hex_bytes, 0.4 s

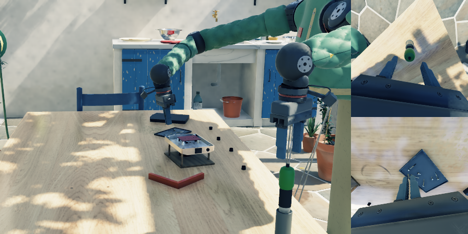R -22 526 2085, 18 98 -3, -34 9 93, 6. L 273 348 1123, 0 100 0, -68 0 -73, 60. Camera 593, 0 24 97, 100 -2 0

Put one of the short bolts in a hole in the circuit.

8514C271399553F97CFF37FD7FF7FE800800800756
